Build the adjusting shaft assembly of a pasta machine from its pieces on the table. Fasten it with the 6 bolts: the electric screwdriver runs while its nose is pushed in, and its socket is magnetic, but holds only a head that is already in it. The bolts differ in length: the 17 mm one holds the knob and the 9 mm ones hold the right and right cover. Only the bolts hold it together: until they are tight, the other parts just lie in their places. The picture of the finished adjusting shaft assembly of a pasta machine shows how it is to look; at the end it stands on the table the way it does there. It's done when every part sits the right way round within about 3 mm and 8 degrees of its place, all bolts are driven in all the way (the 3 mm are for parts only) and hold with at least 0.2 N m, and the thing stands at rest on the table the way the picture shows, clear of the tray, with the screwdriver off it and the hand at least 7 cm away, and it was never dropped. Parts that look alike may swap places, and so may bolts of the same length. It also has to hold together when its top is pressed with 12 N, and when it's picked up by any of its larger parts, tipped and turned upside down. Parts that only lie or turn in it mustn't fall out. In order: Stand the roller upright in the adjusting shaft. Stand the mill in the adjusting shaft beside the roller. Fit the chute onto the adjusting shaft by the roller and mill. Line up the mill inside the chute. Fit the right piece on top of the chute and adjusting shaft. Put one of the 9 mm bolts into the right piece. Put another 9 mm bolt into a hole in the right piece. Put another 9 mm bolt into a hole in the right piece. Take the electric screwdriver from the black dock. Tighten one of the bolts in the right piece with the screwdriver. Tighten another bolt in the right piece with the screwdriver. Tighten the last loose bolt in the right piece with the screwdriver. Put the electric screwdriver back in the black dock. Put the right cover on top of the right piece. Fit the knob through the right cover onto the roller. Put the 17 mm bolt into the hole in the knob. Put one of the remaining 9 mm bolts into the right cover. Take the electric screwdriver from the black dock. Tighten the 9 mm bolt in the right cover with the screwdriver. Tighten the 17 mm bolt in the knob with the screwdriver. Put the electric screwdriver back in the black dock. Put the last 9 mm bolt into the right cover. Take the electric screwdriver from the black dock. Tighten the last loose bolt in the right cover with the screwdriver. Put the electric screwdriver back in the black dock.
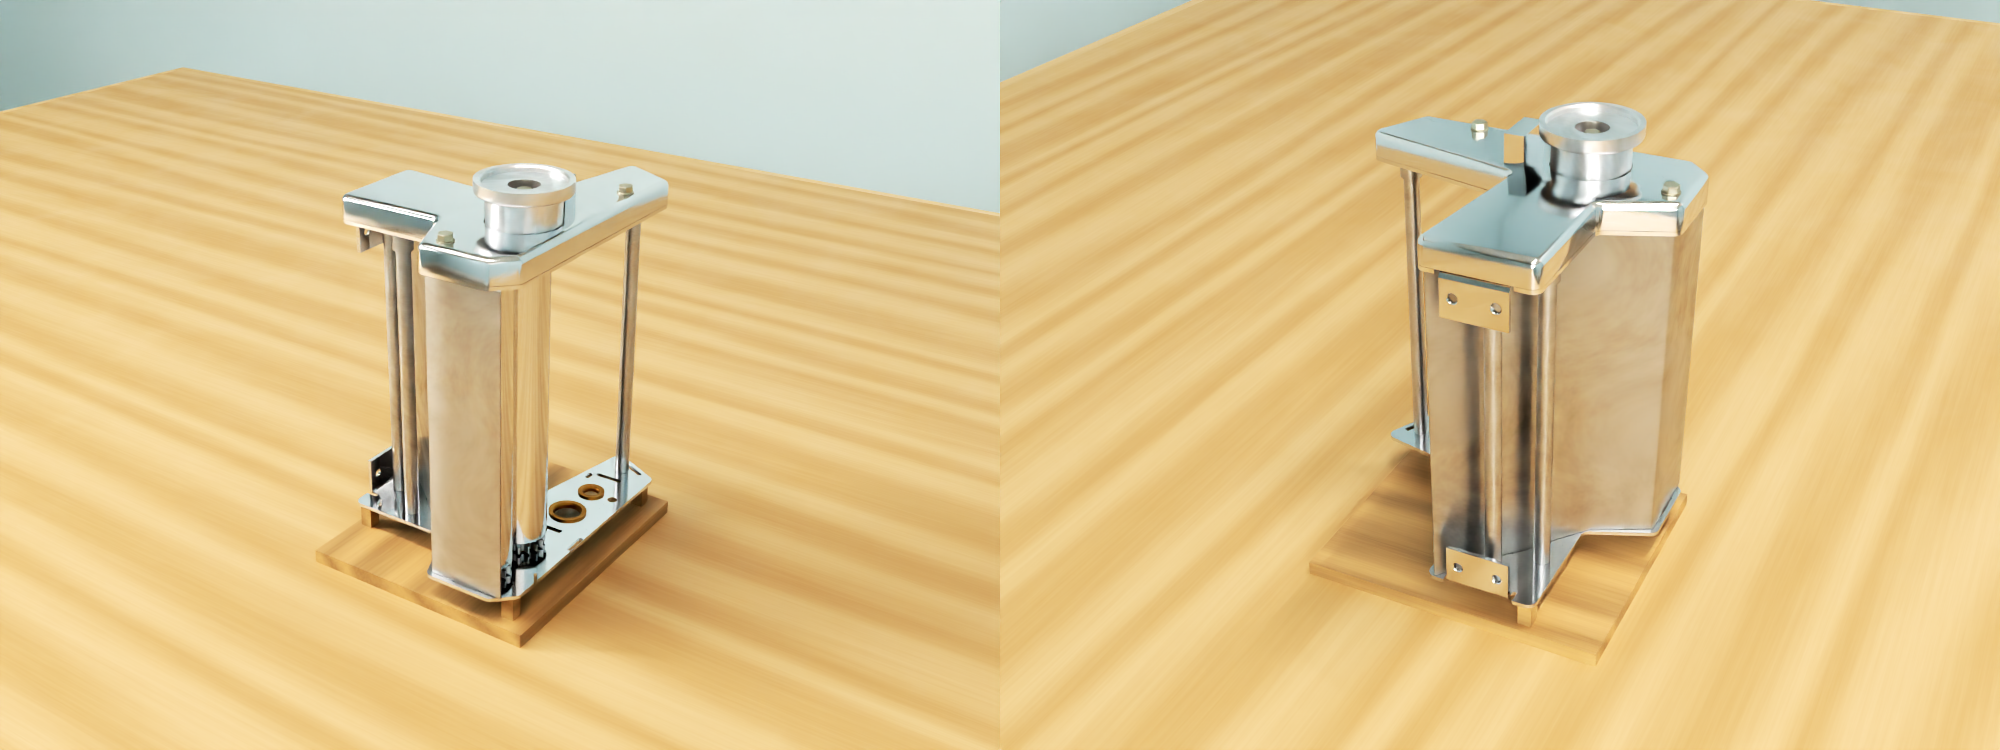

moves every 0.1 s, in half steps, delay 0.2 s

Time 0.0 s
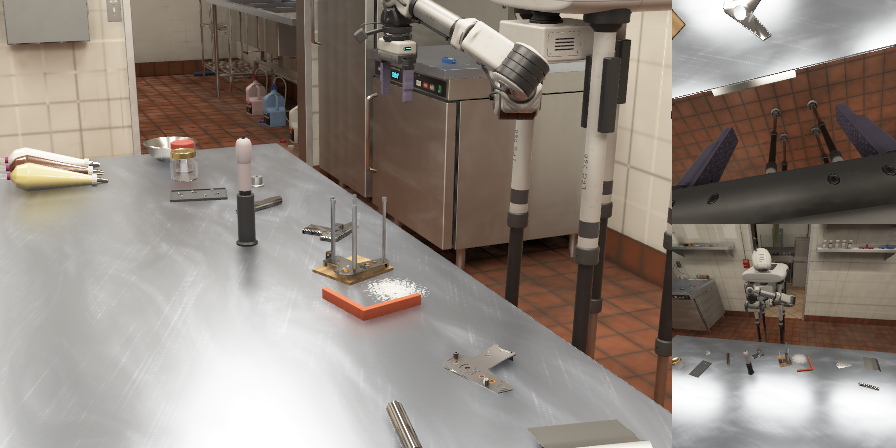C517 R534589772500600500465500594110e593565713

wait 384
R500502500
Re502492496
hold
Re504484494
hold
Re504480492
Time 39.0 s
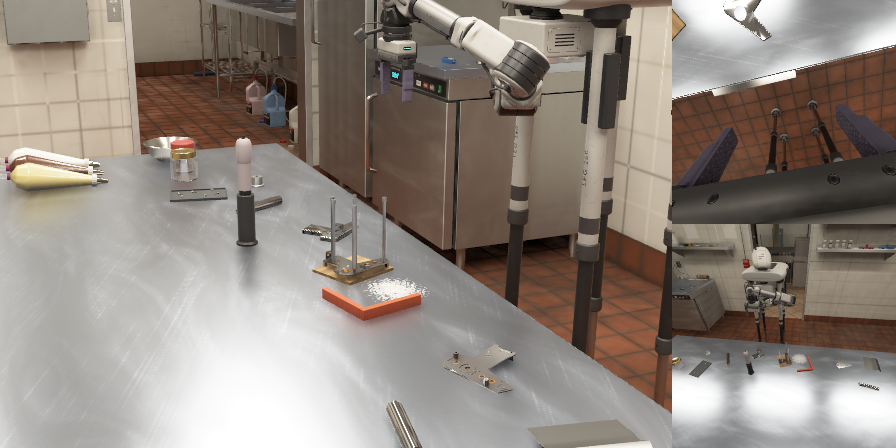C517 R534589771500600500465500594110e593564712

Re504480490
Re502476490
Re502480490
Re502480492
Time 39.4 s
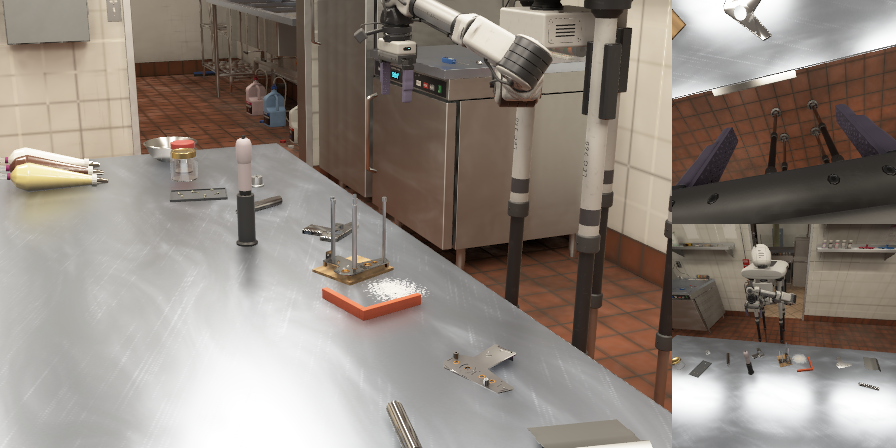C517 R534589771500600500465500594110e594560711

Re502480492
Re502480494
Re502482494
hold
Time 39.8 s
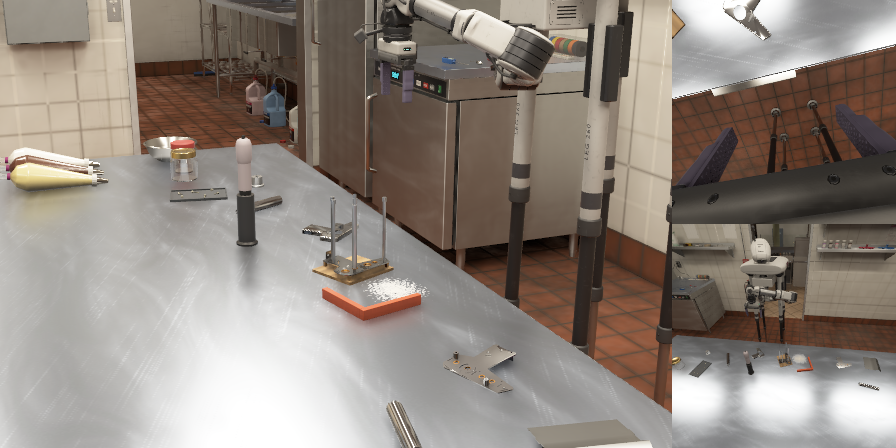C517 R534589772500600500465500594110e595556710

Re502486496
R500498500
Re502484498
hold
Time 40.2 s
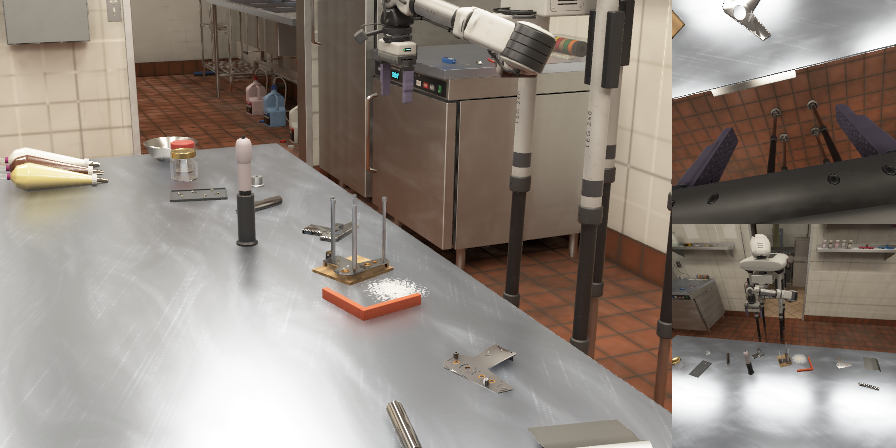C517 R534589772500600500465500594110e595553709

hold
hold
hold
hold
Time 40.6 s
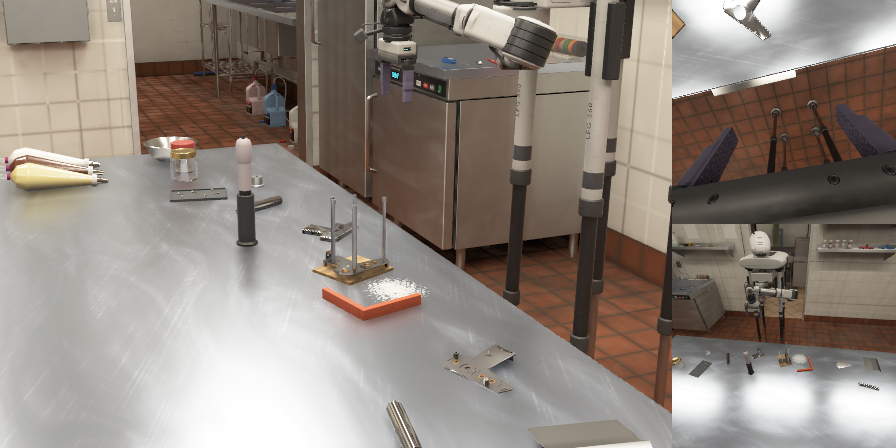C517 R534589772500600500465500594110e595551709

hold
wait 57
R496504488500496500500e512488500
R489508472500492500494e526474501
R480514451500486500500e532480499
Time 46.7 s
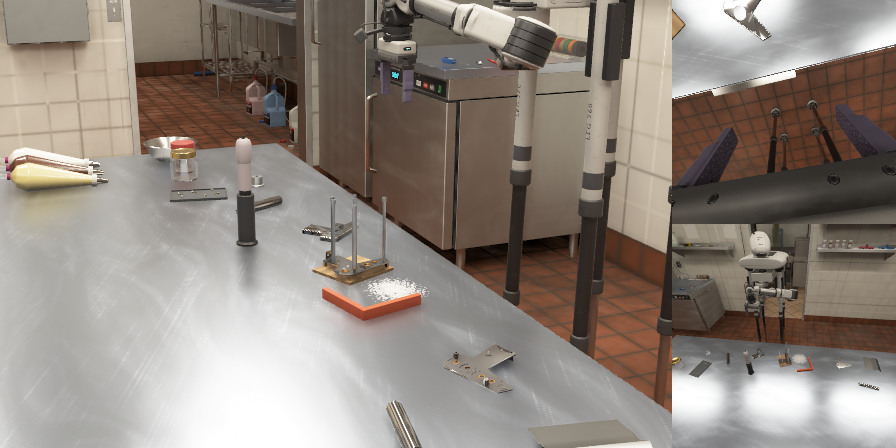C517 R534589772500600500465500594110e595551709

R472518431500478500488
R465520417500468500500
R465522411500460500493
R463522409500456500500
